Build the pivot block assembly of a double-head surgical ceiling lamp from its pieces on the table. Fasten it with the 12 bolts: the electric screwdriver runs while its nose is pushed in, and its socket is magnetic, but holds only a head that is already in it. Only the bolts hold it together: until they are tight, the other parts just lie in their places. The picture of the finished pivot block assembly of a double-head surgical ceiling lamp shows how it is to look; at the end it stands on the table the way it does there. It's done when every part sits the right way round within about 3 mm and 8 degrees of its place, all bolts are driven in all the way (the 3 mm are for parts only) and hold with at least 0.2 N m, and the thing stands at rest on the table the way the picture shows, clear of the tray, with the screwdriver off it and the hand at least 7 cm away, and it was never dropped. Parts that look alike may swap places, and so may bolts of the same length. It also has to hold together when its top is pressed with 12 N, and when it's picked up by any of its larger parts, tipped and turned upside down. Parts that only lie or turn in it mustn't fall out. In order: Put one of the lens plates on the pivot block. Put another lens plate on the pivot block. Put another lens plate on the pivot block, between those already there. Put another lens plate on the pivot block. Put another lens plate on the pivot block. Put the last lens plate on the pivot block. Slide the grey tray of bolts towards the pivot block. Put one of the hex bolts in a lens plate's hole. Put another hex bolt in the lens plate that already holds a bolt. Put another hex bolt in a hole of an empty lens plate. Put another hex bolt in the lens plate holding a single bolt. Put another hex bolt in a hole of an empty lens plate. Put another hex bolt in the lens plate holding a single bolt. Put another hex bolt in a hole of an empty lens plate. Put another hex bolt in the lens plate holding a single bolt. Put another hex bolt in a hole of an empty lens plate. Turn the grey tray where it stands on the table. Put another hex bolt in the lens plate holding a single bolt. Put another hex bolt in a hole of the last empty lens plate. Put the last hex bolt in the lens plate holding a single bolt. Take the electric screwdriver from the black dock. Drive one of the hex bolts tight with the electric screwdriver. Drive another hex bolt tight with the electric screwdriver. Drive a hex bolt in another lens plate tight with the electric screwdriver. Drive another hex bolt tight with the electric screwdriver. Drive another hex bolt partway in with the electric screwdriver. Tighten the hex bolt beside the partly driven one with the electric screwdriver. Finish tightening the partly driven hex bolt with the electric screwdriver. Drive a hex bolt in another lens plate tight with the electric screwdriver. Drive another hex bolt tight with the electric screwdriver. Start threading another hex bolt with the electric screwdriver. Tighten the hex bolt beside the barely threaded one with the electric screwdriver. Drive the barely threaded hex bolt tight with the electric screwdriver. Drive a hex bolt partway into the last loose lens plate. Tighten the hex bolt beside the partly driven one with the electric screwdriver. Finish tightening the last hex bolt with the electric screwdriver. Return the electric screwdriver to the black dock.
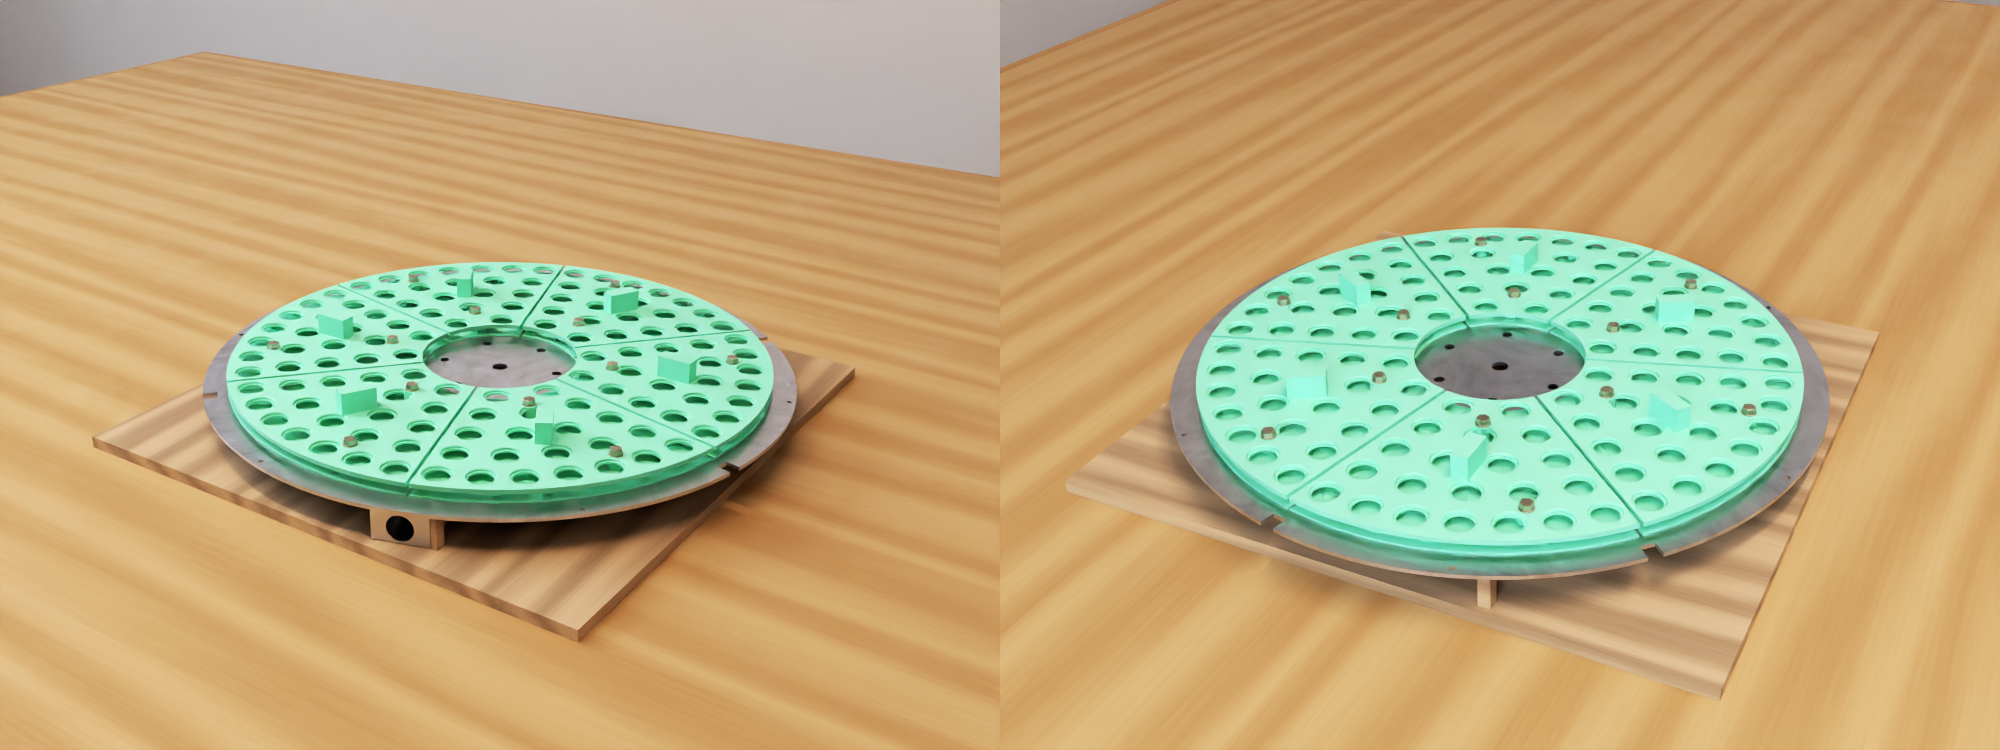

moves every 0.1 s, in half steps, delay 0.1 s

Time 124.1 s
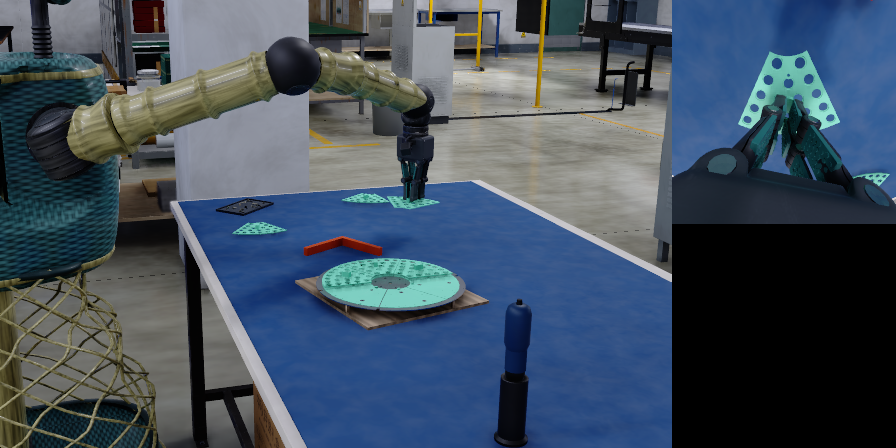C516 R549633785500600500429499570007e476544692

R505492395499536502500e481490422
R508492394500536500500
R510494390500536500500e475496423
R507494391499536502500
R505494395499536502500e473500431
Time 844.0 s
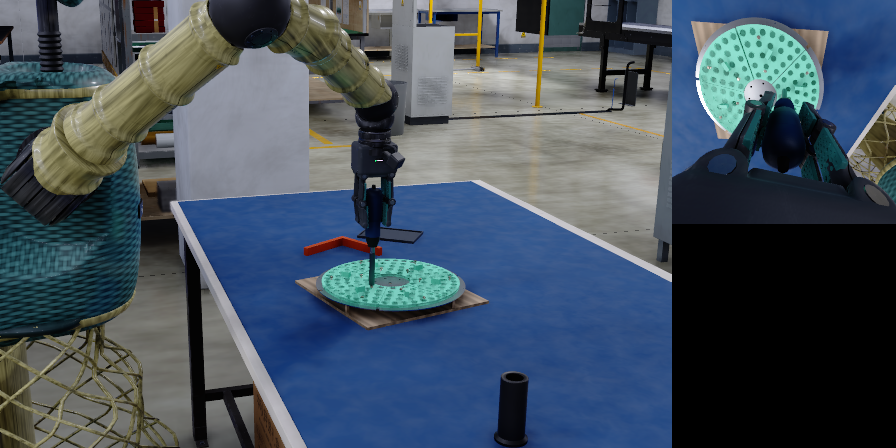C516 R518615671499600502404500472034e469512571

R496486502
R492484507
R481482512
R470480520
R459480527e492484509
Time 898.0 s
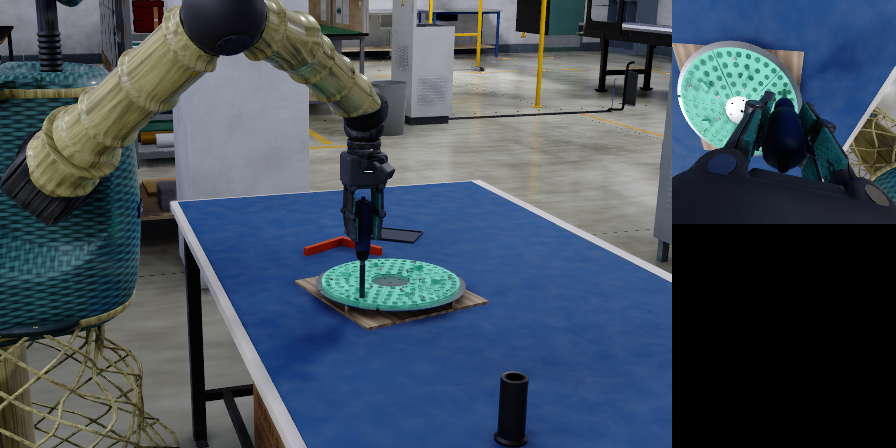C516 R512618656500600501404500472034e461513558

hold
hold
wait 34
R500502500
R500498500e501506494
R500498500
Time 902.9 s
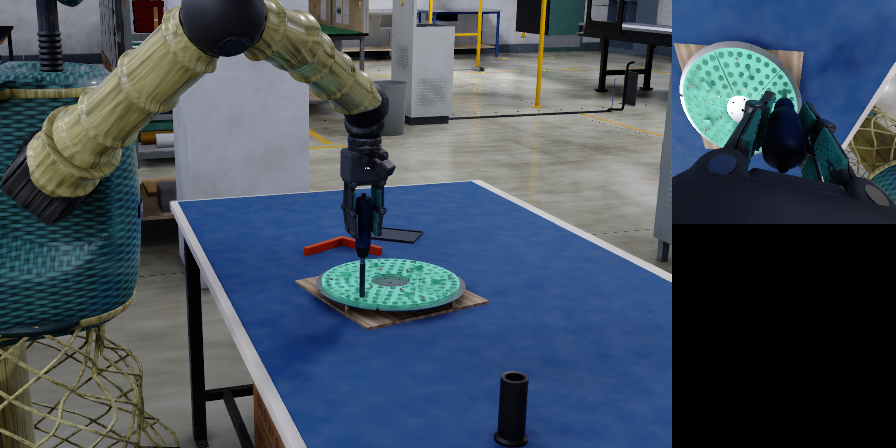C516 R513616656500600501404500472034e461513557

hold
hold
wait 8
R500496500
R500494500
R499490502
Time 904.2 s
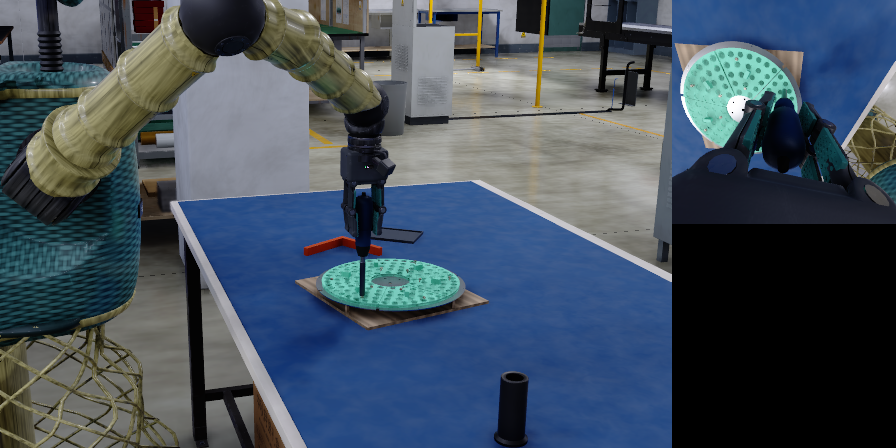C516 R513616656499600501404500472034e461513557

R499488502
R504484505
R512484507
R522484515
R531484522
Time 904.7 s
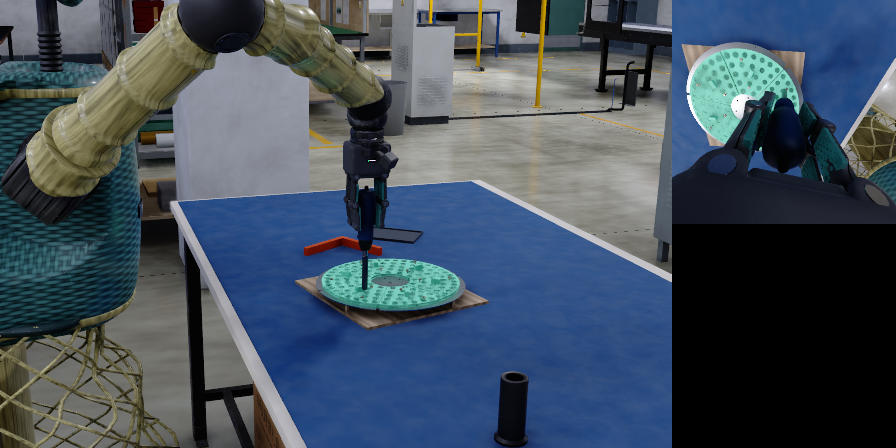C516 R515612658499600501404500472034e461512559

R545484530e525502533
R555486536501500498500
R567492543
R577492551e543510562
R582492554
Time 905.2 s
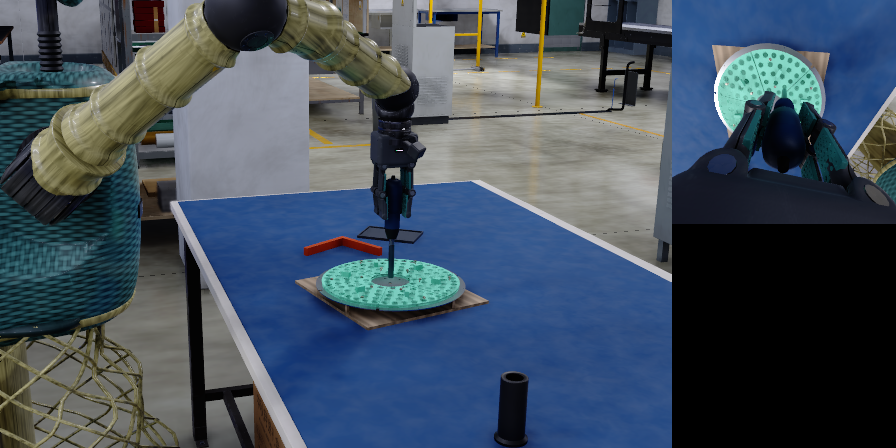C516 R531609668499600502404500472034e470513572

R583492552
R578492549e540518562
R568496546
R559500538
R549502531
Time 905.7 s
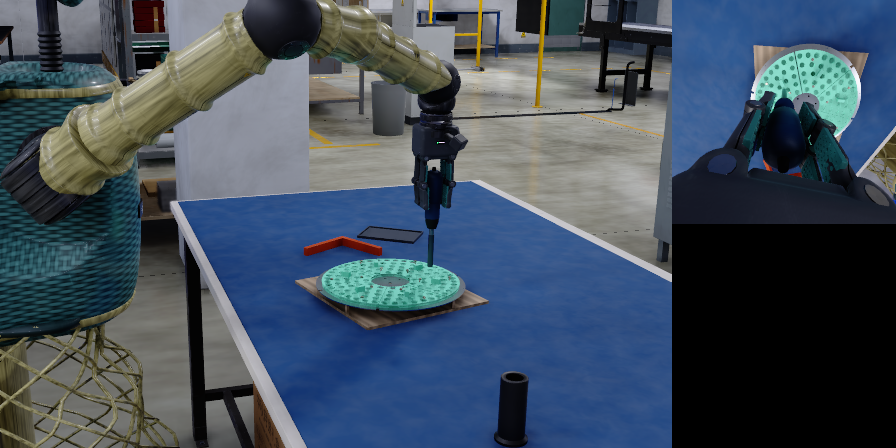C516 R551609681499600501404500472034e481518588

R537504524
R525508517
R513512510
R505510503e509512501
R502508501
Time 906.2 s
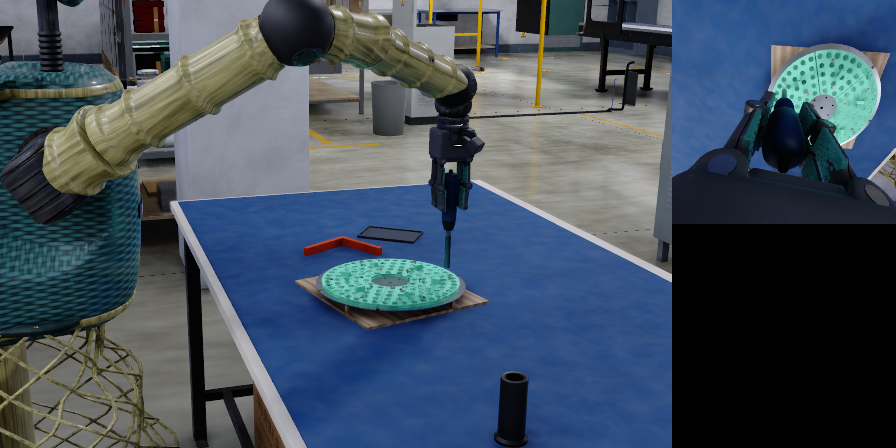C516 R557612685500600502404500472034e484521594

R500506500
R498504499
R498500499
hold
R499498502
hold
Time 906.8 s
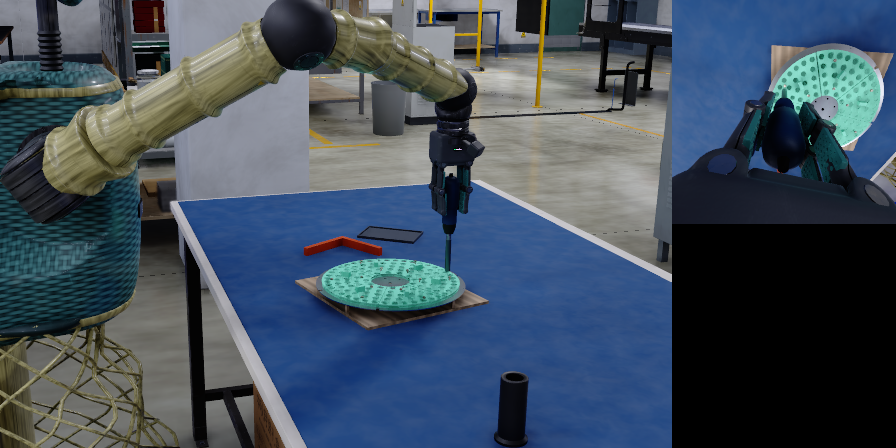C516 R558613685500600502404501472034e485522594

R499498502
hold
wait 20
R502498501499500502500
R506500501495500504500
R511502502494500506500
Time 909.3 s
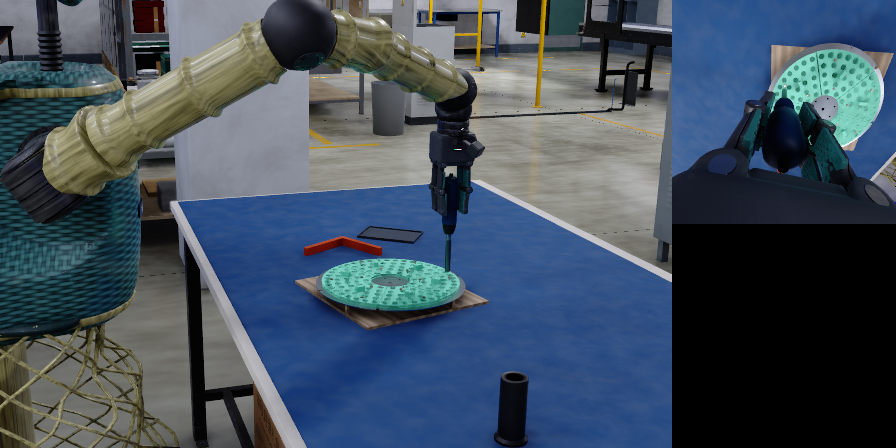C516 R558613685499600501404499472034e486522595

R512502503493500508500
R511504502493500508500
R511504502492500507500
R508504502494500506500
R505504503
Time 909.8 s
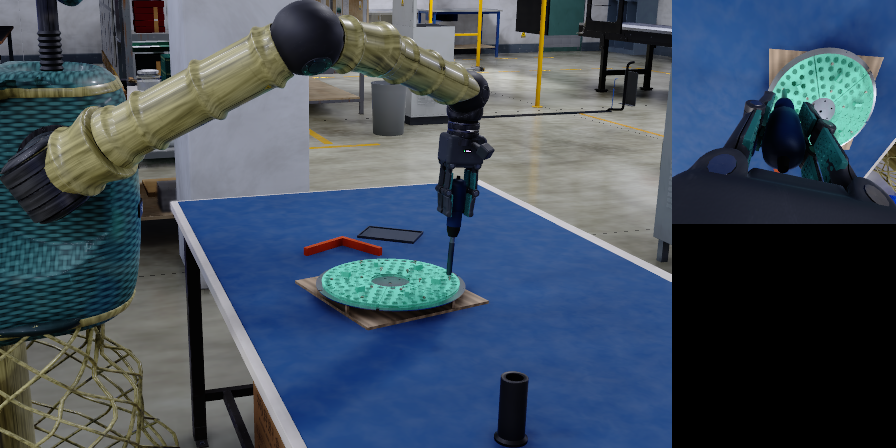C516 R561615685492600495404491472034e489525602

R502502501
R500500500
R499500502
R501502503498500499500
hold
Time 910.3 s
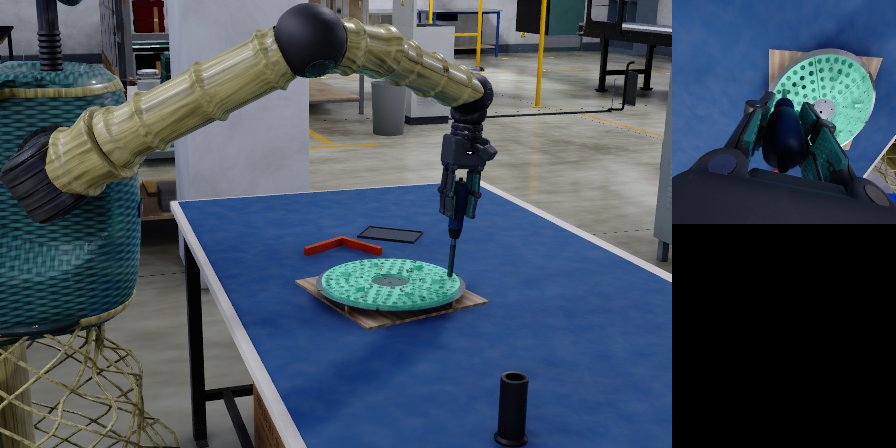C516 R562615685492599494404490472034e489526603

R502500501
hold
R500500500501500498500
R495500497503500495500
R491498492507500492500
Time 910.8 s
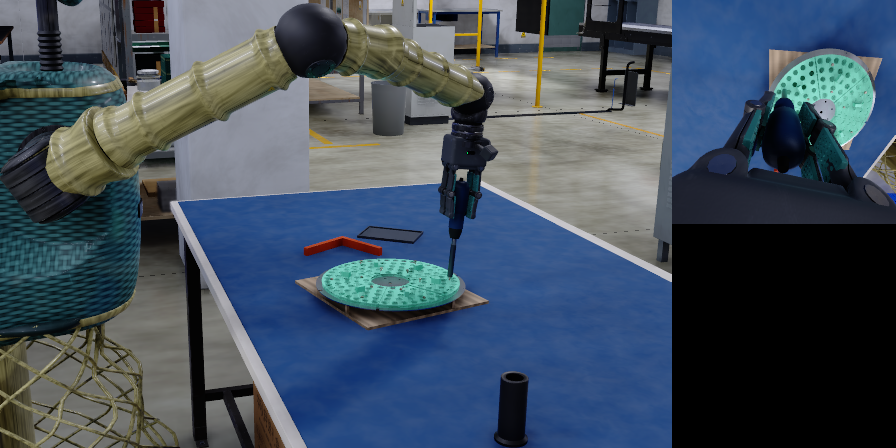C516 R562616686492600494404491472034e488525602

R488498489507500492500
R490500490506500494500
R492500491505500496500
R492500491505500496500
R492500493
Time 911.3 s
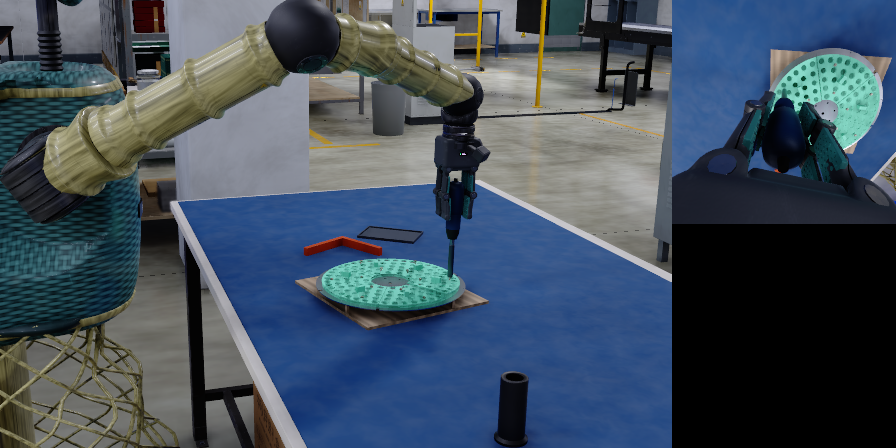C516 R559615683499600501404499472034e485523594

hold
hold
hold
hold
hold
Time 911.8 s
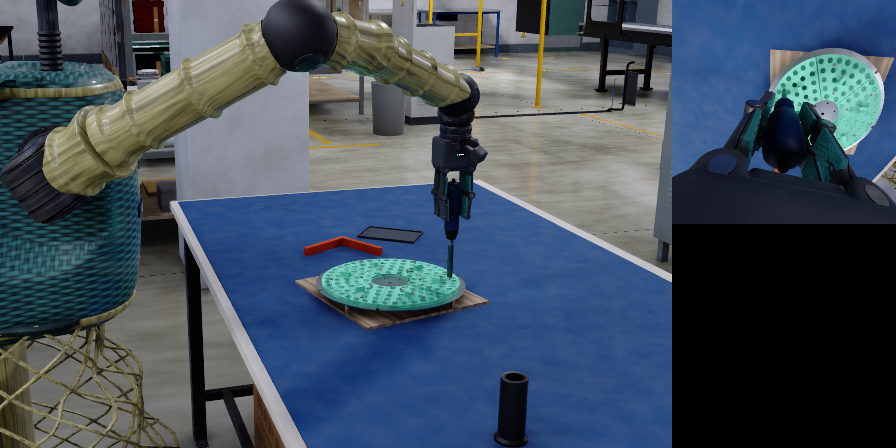C516 R559615683500600501404500472034e485522593

hold
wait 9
R500500500
R502500501
hold
R500500500
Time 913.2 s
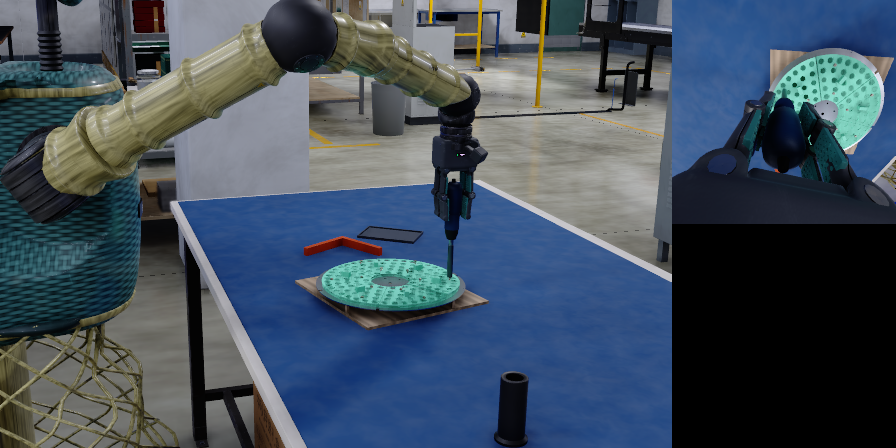C516 R559615683499600501404500472034e485523593

hold
R499502497
hold
R498502496
R499504497498500499500
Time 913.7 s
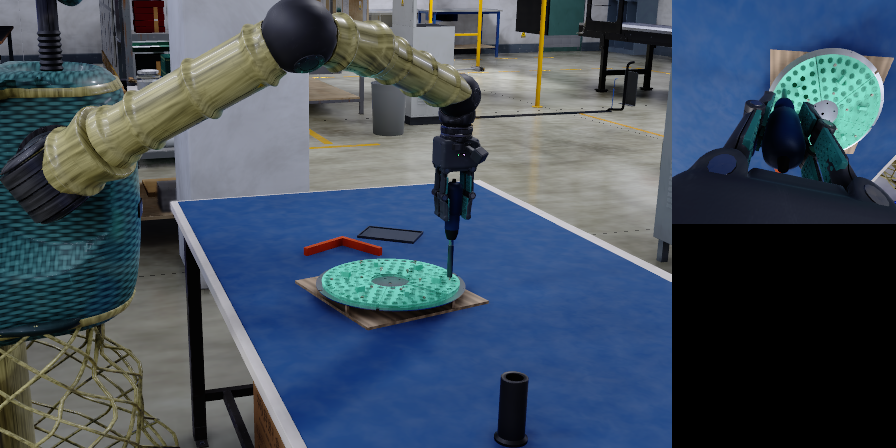C516 R559615682499600502404500472034e485523593

R501506498
R503508499
R503506502
R501504503
R499504502
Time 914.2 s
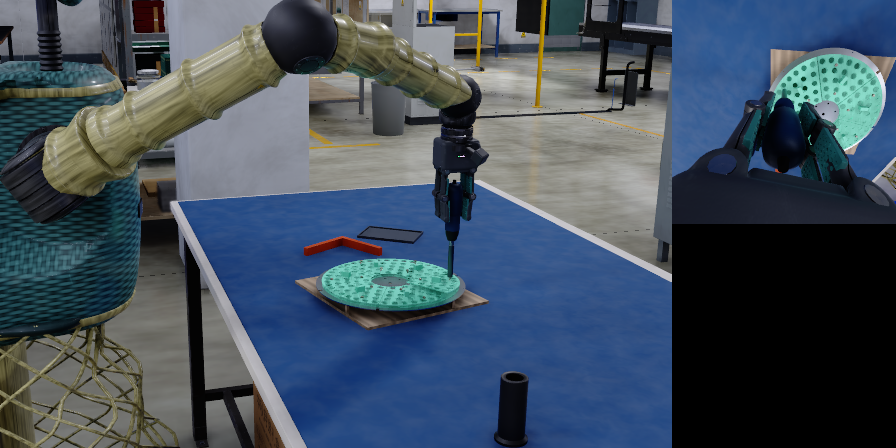C516 R559616682499600502404500472034e485523593

R499506502
R497506501
R497506498
hold
R498504496
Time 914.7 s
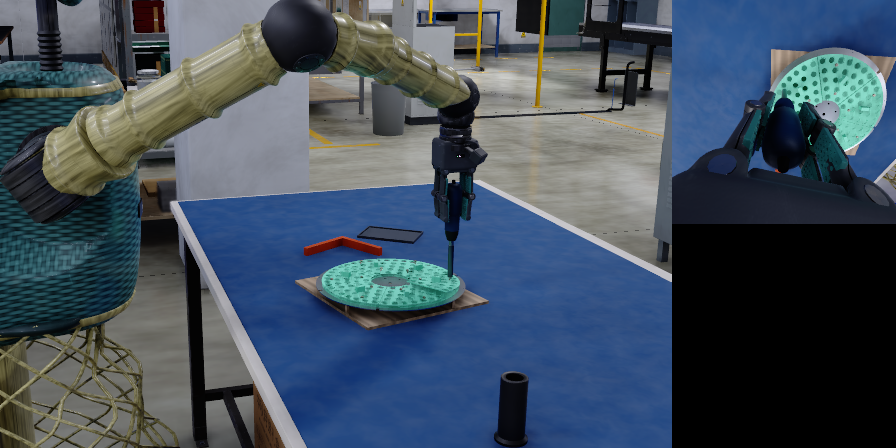C516 R559616683500600502404501472034e485523593

R499506497
R499506497
R501506498e505510503
R503506499
R502506501
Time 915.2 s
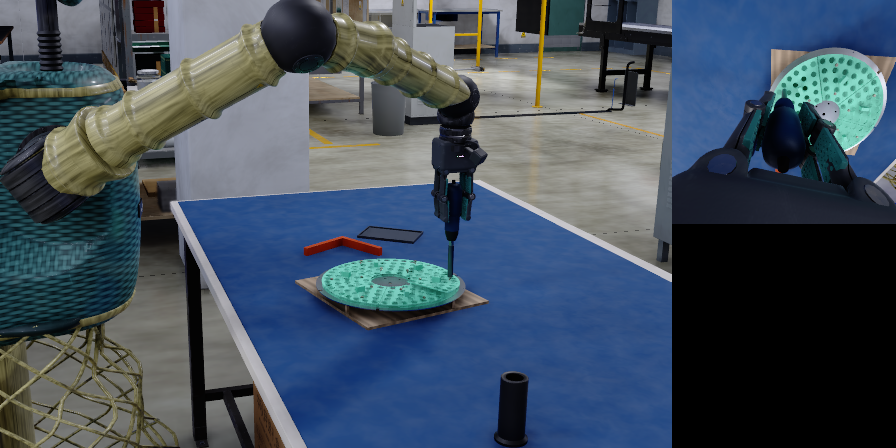C516 R559616682500600502404501472034e485524592

R499506502
R498506503
R497506501
R497506498
hold
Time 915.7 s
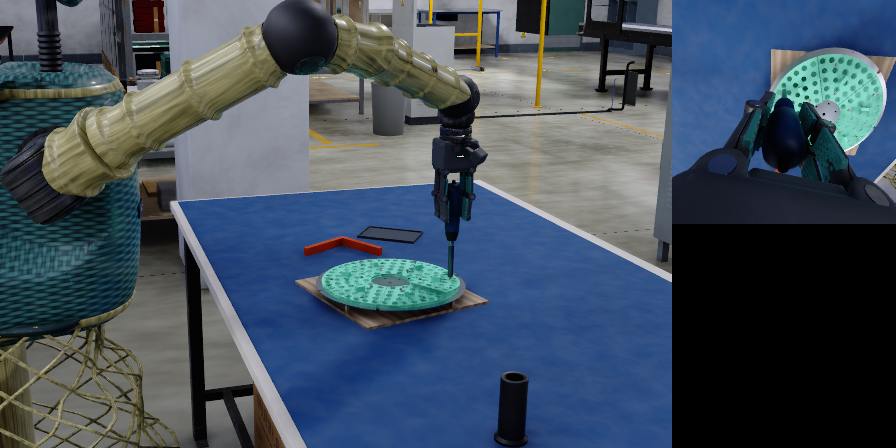C516 R559616683500600502404501472034e485523593

R499506497
hold
hold
hold
hold
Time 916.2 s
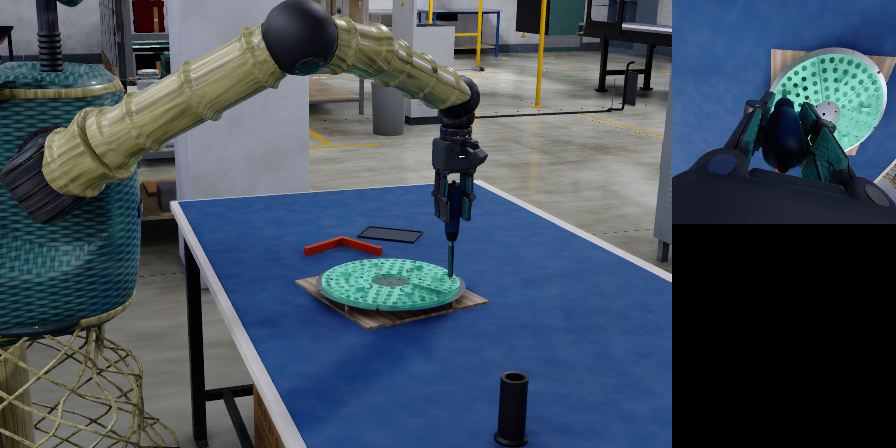C516 R559616682500600502404501472034e485524592

R500508500
hold
hold
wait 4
R498508499
hold
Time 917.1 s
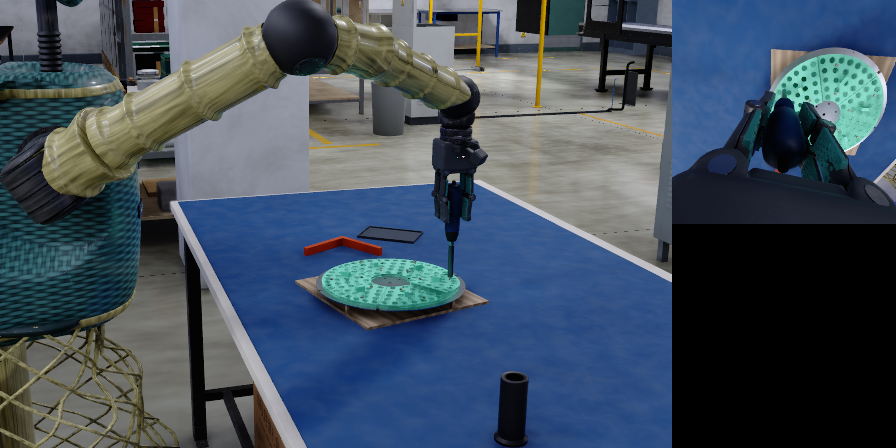C516 R559616683500600502404501472034e485524593

hold
hold
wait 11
R500502500
R500498500
R500496500
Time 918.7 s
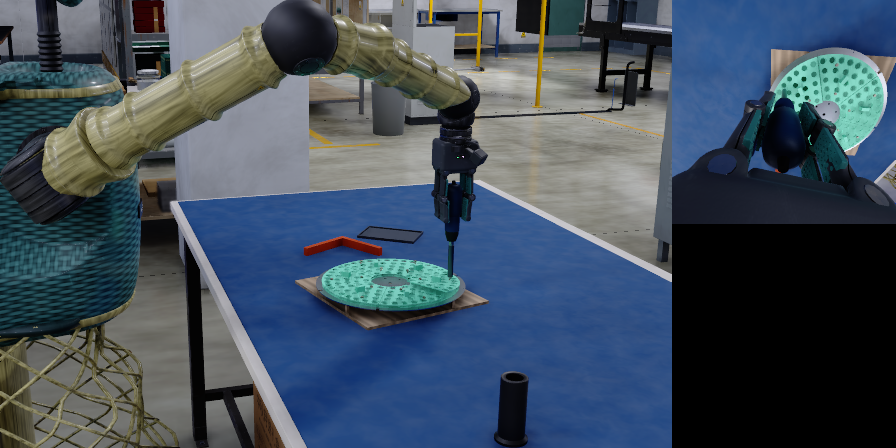C516 R559616683500600502404500472034e485523593

R500496500
R499496502
hold
R498496499
R499494497
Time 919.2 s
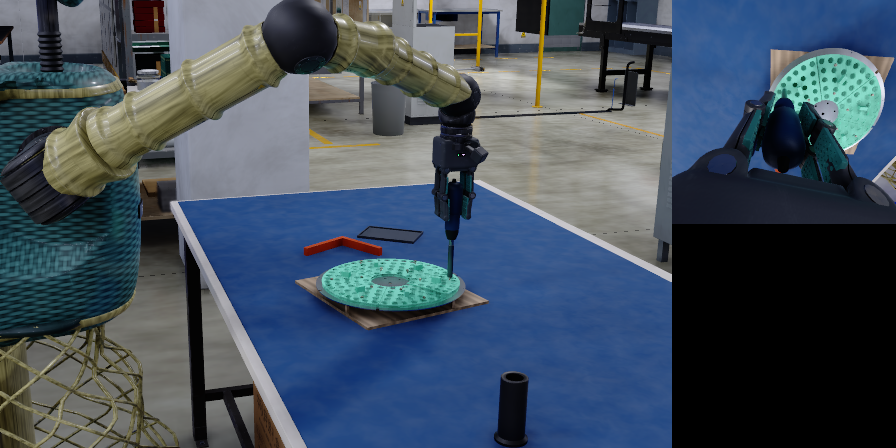C516 R559615683499600501404500472034e485523593

R500494500
R501494503
R501494503
R499494502
hold
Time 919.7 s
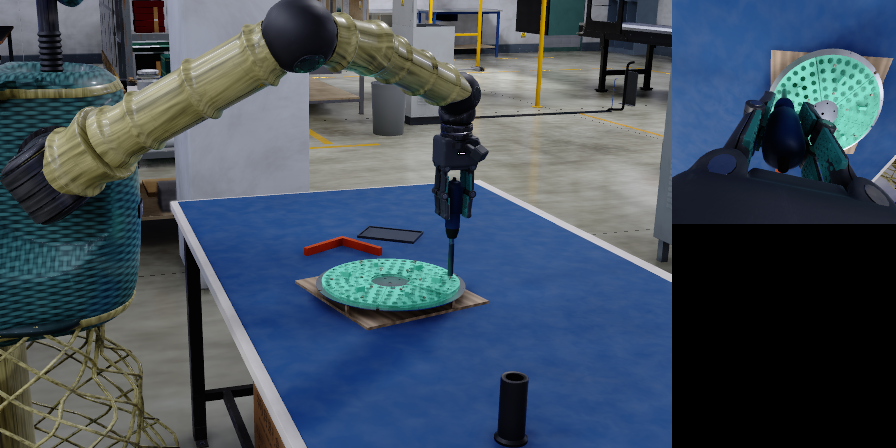C516 R559614683500600501404500472034e485523593

hold
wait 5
R498496499
R498492499
R500490500
R499488502
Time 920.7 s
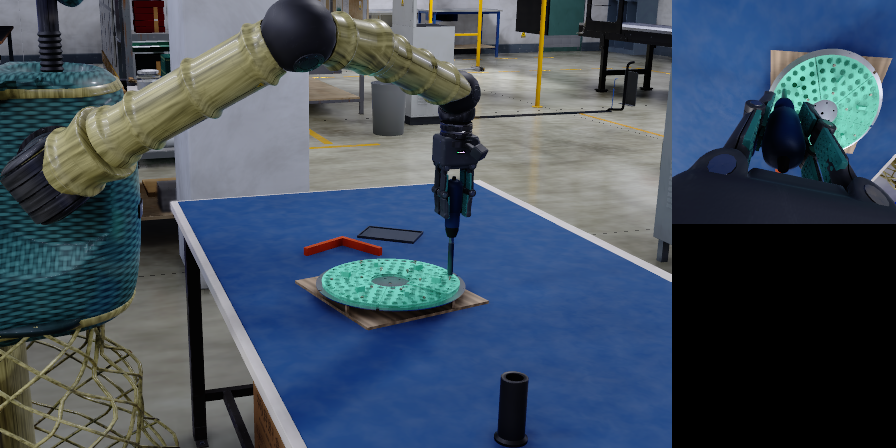C516 R559613682500600501404500472034e485522593

R499484506
R498484508
R496486507
R496490507
R498494508
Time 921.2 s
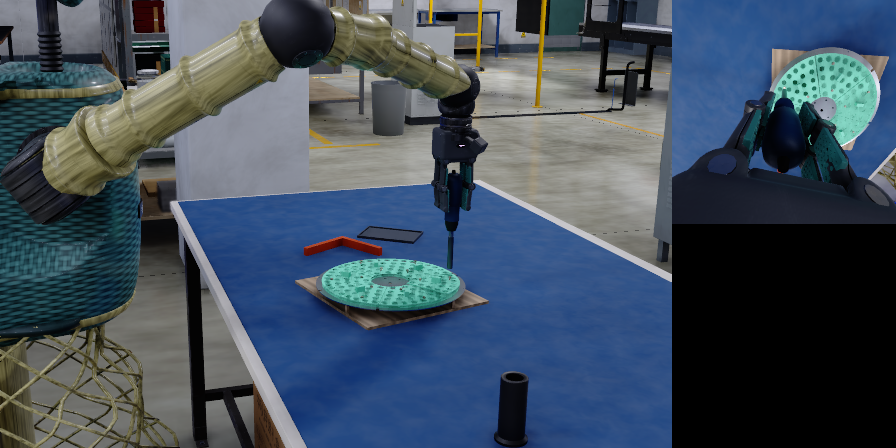C516 R558610684500600501404500472034e484521594

R498500508
R496506507
R498508503
R499508502
R499506502
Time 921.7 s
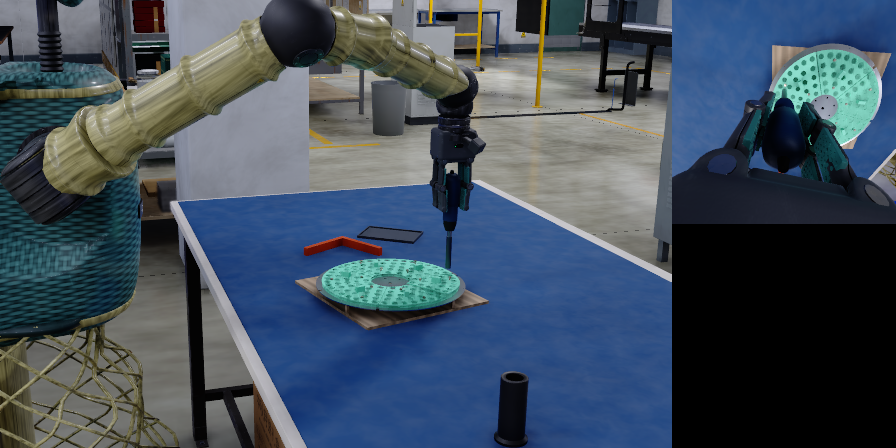C516 R558612685500600501404500472034e485521595

hold
R498500499
hold
hold
hold
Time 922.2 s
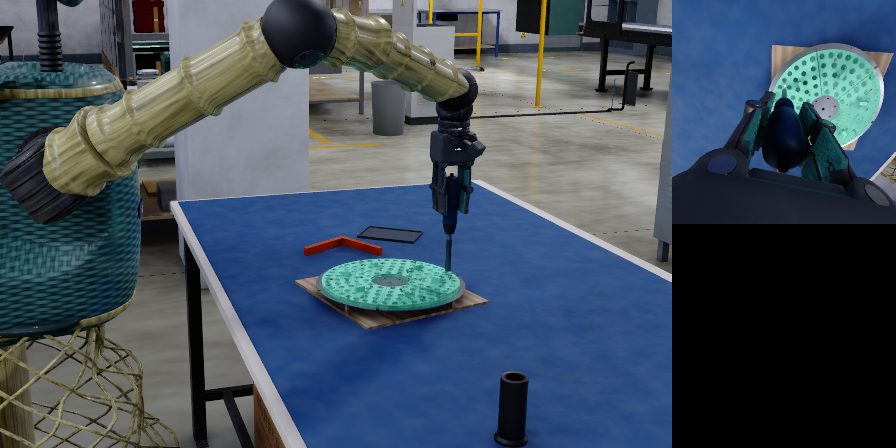C516 R558613685500600501404500472034e485521595

hold
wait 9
R503498502498500503500
R508500502497500505500
R511504502494500506500e513516517
R512504500493500508500
